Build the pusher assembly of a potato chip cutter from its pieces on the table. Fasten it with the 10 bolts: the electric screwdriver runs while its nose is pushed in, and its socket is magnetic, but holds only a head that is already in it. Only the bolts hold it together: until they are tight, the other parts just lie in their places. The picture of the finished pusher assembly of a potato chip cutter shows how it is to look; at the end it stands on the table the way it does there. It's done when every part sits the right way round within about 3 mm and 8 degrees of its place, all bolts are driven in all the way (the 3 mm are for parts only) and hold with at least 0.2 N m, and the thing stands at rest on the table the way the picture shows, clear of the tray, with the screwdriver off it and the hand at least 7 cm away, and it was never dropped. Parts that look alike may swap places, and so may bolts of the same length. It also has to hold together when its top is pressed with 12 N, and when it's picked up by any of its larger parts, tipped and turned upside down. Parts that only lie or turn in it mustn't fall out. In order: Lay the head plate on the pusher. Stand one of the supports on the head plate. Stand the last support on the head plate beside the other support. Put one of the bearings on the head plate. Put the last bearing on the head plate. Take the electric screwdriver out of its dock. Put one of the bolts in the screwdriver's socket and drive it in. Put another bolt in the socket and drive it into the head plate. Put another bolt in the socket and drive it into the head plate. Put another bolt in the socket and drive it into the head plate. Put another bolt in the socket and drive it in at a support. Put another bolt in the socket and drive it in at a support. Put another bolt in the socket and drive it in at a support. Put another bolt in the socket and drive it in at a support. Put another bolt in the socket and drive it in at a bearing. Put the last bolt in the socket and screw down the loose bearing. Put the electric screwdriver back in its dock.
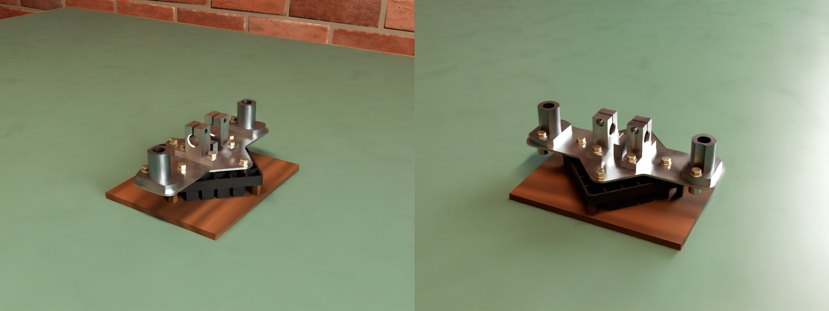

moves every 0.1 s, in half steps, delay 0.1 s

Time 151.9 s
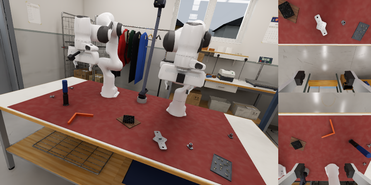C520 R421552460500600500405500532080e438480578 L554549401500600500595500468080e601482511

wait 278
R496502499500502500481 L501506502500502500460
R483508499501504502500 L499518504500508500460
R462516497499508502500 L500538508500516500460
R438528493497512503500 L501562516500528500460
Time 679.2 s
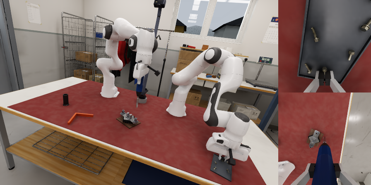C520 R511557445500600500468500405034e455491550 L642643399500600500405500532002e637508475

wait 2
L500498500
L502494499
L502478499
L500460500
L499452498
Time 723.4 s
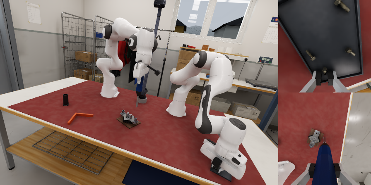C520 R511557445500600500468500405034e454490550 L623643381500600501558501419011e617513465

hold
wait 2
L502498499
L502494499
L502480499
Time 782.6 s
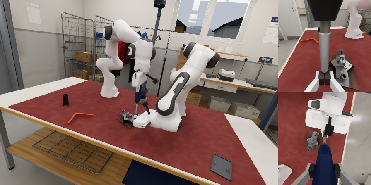C520 R511569445500600500468500405034e455491548 L510614445416518550551500586002e601507470

R500500500
R500500500
hold
hold
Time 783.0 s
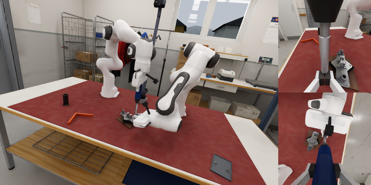C520 R511569445500600500468500405034e455491548 L510614445415518550551500586002e601507470

hold
hold
hold
hold
hold
hold
hold
R500500500
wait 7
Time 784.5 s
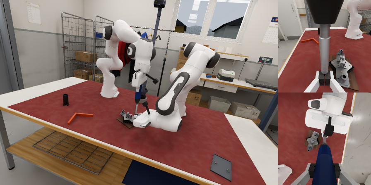C520 R511569445500600500468500405034e455491548 L510614445415518550551500586002e601507470

hold
hold
hold
hold
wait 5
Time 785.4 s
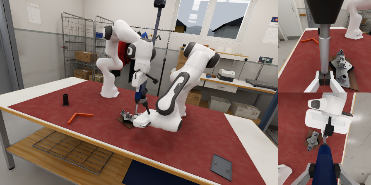C520 R511569445500600500468500405034e455491548 L510614445415518550551500586001e601507470

hold
L500500500500500500514
hold
hold
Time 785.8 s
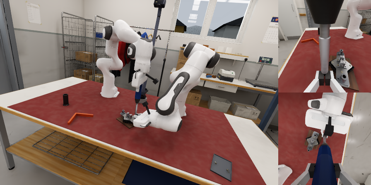C520 R511569445500600500468500405034e455491548 L510614445415518550551500586002e601507470

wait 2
R500496500
hold
R499496502
R495496506 L502500499
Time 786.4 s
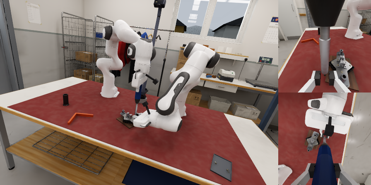C520 R511570445500600500468500405034e455491548 L510614445415518550551500586015e601507470

R488496516500502500500 L512502499
R483498528500506500500 L522504498500502500500
R485502548500512500500 L536508508
R489510570500516500500 L543514527499504498491
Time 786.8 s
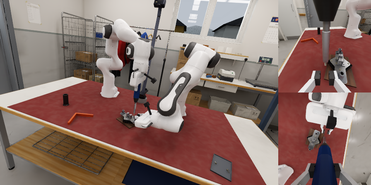C520 R509570448500600500466500406034e454489552 L513614445416518551552500586015e602507470

R497514588500520500500 L542520550497506497500
R503516595500524500500 L531524564497506497500
R503524582502522499500 L508528562499506498500
R501532560502516499500 L486528552
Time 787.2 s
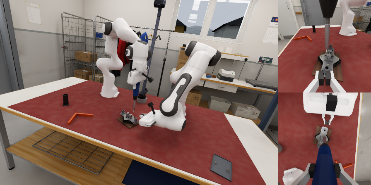C520 R507574468500600499450499413034e450484565 L521619456418520553554500584003e604504472

R498538536502510501500 L472526539
R499540519 L474524526
R500544506502502499500 L483516513
R501540502 L490508507
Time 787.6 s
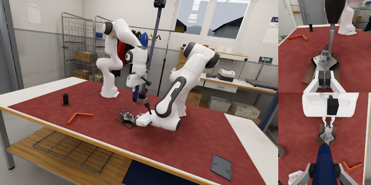C520 R507582475500600500445500416034e450483568 L516624463419520555556500583003e601507470

R500528500
R500518500 L498500501
hold
R500500500
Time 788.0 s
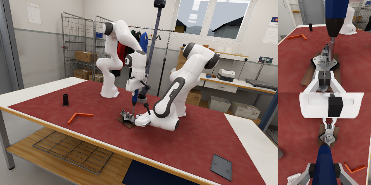C520 R507588475501600500445501417034e451484565 L515625464419520555556500583003e600508469

L500500500
hold
hold
hold
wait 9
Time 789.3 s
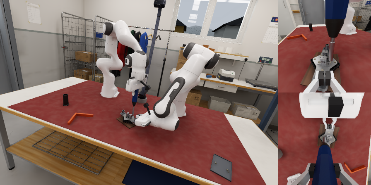C520 R507588475501600500445501417034e451484565 L515625464419520555556500583003e600508469

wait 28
R499498498 L500502500
R497498497
R494500495 L500506500
R494504495 L500508500
R497506497 L502508499500502500500
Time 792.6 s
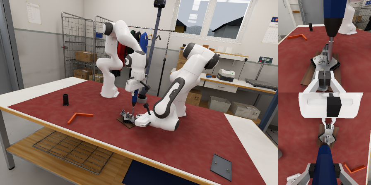C520 R507589474501600500445501417034e451484565 L515625464419520555556500583003e600508469

R498508499 L500504500
R498506499 L500504500
R500506500
R500502500 L500504500
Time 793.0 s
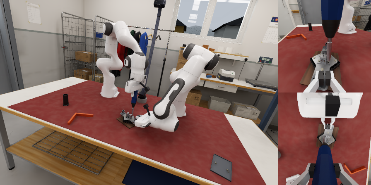C520 R506591474501600500445501417034e451484564 L515627464419520555556500583003e600509468

R500500500
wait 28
R500500500
R500502500
R500504500
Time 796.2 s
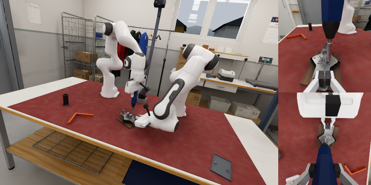C520 R506591474501600500445501417034e451484563 L515627464419520555556500583003e600510468

R500506500
R500508500
R500510500
R500512500
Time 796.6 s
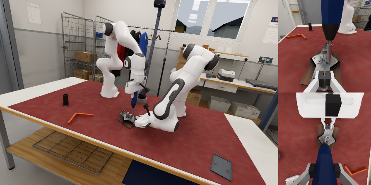C520 R506592473501600500445501417034e452484563 L515627464419520555556500583003e600510468

R500512500
R498510501498500501500
R498510501
hold
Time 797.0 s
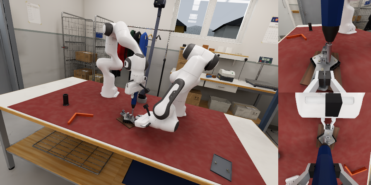C520 R506593473500600501445501417034e452485562 L515627464419520555556500583003e600510468

hold
R498510501
hold
R498510501
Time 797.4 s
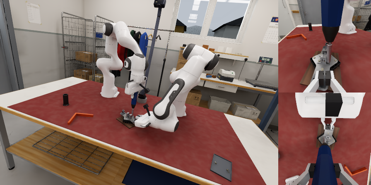C520 R506593473501600501445501417034e452485562 L515627464419520555556500583003e600510468

R500510500
hold
R500510500
hold
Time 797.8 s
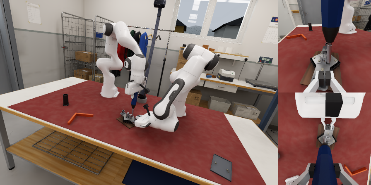C520 R506593473500600501445501417034e452485562 L515627464419520555556500583003e600510468

R498510501
R498512501
hold
hold
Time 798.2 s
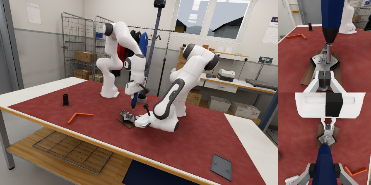C520 R506594473500600501445501417034e452485562 L515627464419520555556500583003e600510468

hold
hold
hold
R498512501
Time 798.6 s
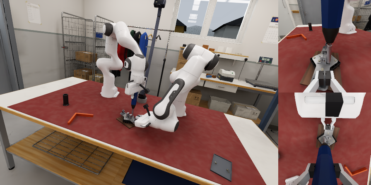C520 R506594473500600501445501417034e452485562 L515627464419520555556500583003e600510468

hold
hold
R499512502
hold
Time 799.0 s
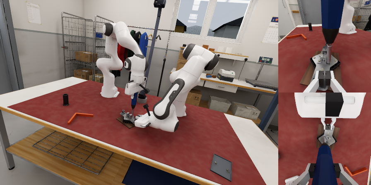C520 R506594473500600501445501417034e452485561 L515627464419520555556500583003e600510468

hold
hold
hold
R498510501
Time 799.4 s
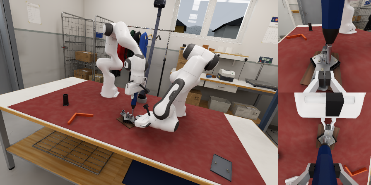C520 R506594474500600500445500417034e452485562 L515627464419520555556500583003e600510468

hold
hold
hold
hold
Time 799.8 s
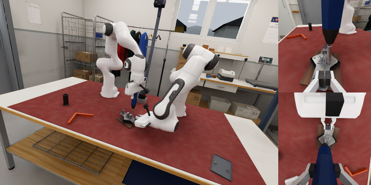C520 R506594473500600500445501417034e452485562 L515627464419520555556500583003e600510468

hold
hold
hold
hold
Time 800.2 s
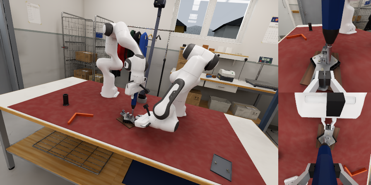C520 R506594474500600500445500416034e452485561 L515627464419520555556500583003e600510468

hold
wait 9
R498506501
R498500501
R498490501
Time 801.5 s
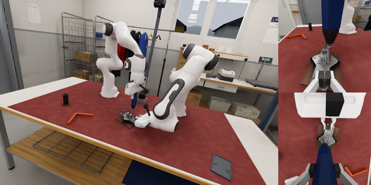C520 R506594474500600500445500417034e452485562 L515627464419520555556500583003e600510468

R498478501
R500460500
R501438496
R504428486500496500500 L502498499
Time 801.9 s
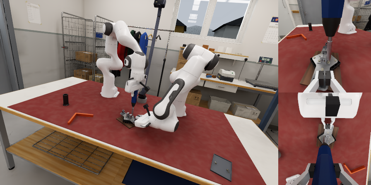C520 R506590474501600500445500417034e451484564 L515627464419520555556500583003e600510468

R505424474500492500500 L505492496
R507426454500488500500 L514478490
R509432437500486500500 L526468482499500498500
R509436424500482500500 L539466463495500497500
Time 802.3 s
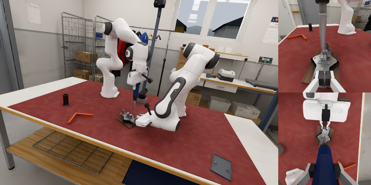C520 R508573467500600500451500413034e450483566 L517624462419520555556500583003e601508469

R510438420500480500500 L549468448488502495512
R511444424500480500500 L559478433480504489500
R510450435498484501500 L562488426473506485500
R509462452498488501500 L569498421466506483500
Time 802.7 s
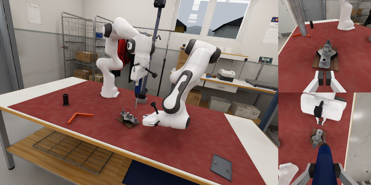C520 R509562452500600501462501407034e453487555 L527618453421529554557504582004e604501476

R506474469 L576502424463508480500
R502490487500498500500 L582504430460512478500
R501494496 L588506437460514476500
Re506498505 L594506445462514476500
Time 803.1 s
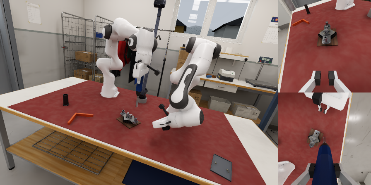C520 R511557445500600500468500405034e454490550 L545618436431556547565518574015e606496481

L599506452464514475500
L598506457464516475500
L596508457466518477500
L595512453469518480500
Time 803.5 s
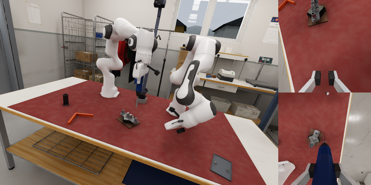C520 R511557445500600500468500405034e455490551 L563619427445575537574523563015e607492487

L593516448472518483500
L591520442475520485500
L590520438477520484500
L592520436479520485500
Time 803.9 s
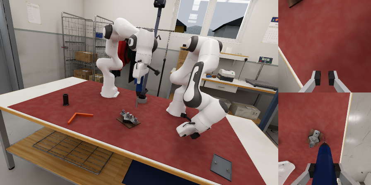C520 R511557445500600500468500405034e455490551 L586623415462589526586524544015e610493486

L589520434479522485500
L589520434479522485500e523524470
L585518433481522485500
L589520434480520483500
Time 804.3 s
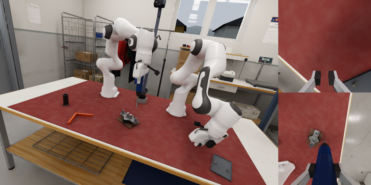C520 R511557445500600500468500405034e455490551 L605626401475595518594520527015e614497480

L589518434480522483500
L591520434482522482500
L587520433482522482500
L578518440485520484500
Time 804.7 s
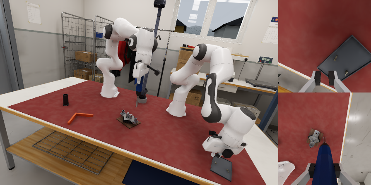C520 R511557445500600500468500405034e455490551 L624630388489599509599511509015e617503474

R500498500 L572514446487518485500
L553510460490514488500
L534510475493510492500
L515506487
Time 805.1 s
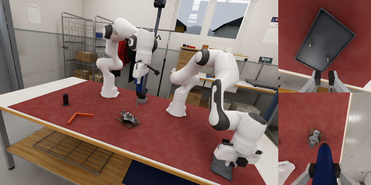C520 R511557445500600500468500405034e455490551 L637633378498600502600502496015e620509468

hold
hold
hold
hold
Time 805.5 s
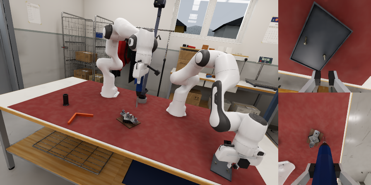C520 R511557445500600500468500405034e455490551 L639633377500600501600500495015e621511468

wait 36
L501504502500500500497
L502512506
L501524512500500500507
L500532515
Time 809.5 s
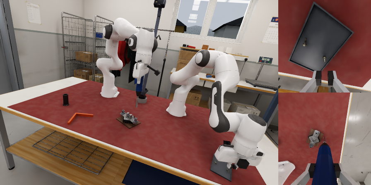C520 R511557445500600500468500405034e455490551 L639635378500600501600500495012e621511467

L500532513498502501500
L500524508
L501516504
L500510500
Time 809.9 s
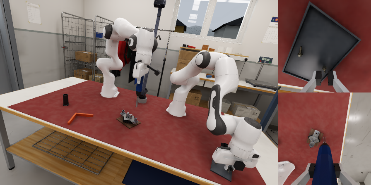C520 R511557445500600500468500405034e455490551 L639641380500600500600500494012e621513466

L500508500
L500506500
L501504502
L498502501
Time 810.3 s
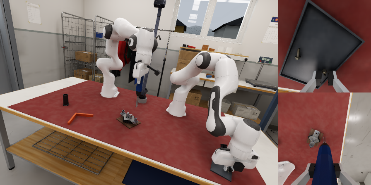C520 R511557445500600500468500405034e455490551 L639643380500600500600500494012e622514465

L498502501
hold
L500502500500500500488
hold
hold
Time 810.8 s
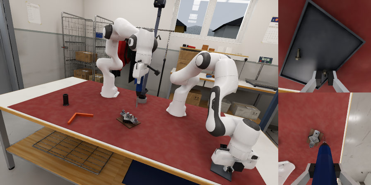C520 R511557445500600500468500405034e455490551 L639643380500600500600500494012e621514465

hold
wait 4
L499502502
L495502504
L491500505
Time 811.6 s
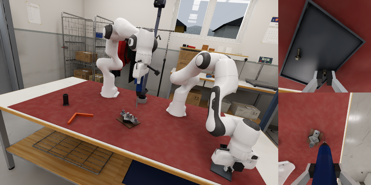C520 R511557445500600500468500405034e455490551 L639643380500600500600500494008e621514465

L487500506
L487500506500500500515
L493500504500500500504
L497500503
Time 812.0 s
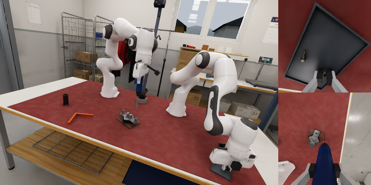C520 R511557445500600500468500405034e455490551 L636643381500600500600500494008e620513465

hold
L500498500
hold
hold
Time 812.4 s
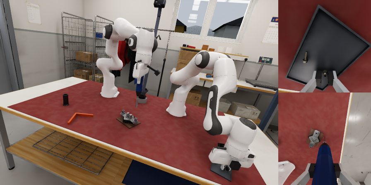C520 R511557445500600500468500405034e455490551 L636643382500600500600500494012e620513466

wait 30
L499500498
L499500496
L500502492
L499502490
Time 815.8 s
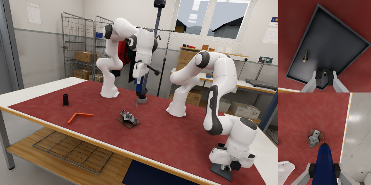C520 R511557445500600500468500405034e455490551 L636642381500600500600500494012e620513465

L499504490
L498504492
L499504498
L500504500
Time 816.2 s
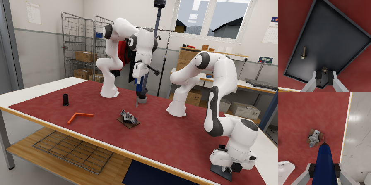C520 R511557445500600500468500405034e455490551 L636643379500600500600500494012e620515464

hold
hold
hold
hold
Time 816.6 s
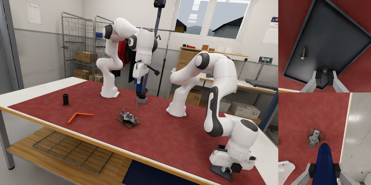C520 R511557445500600500468500405034e455490551 L636643379500600500600500494012e620515464

L500500500500500500488
hold
hold
hold
